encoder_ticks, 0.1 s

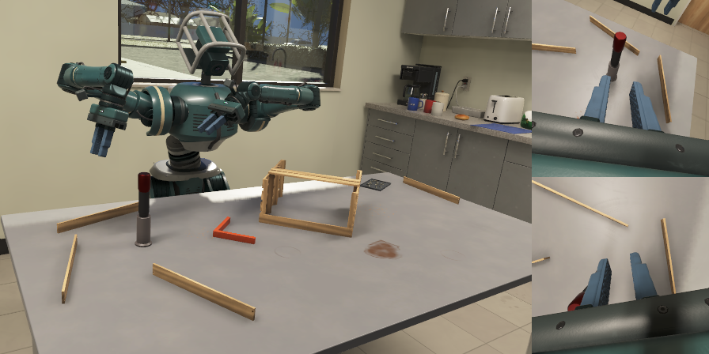R joints -26 114 35 90 -86 94 83, 441 -511 262, 11 -29 -95, -94 -34 0, 25. L joints 107 10 -88 91 -82 37 11, 450 -199 315, 22 -82 -53, -97 -25 -1, 26. Torso joints 289. Base. Camera 1726 -831 589, -80 54 -28, 54 84 8
1748,3351,2448,3075,1070,3117,2989,25,3270,2163,1043,3083,1115,2468,2168,26,289,0,0,2048

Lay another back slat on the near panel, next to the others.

1747,3351,2448,3075,1070,3117,2989,25,3270,2164,1044,3083,1116,2468,2167,26,289,0,-18,2048
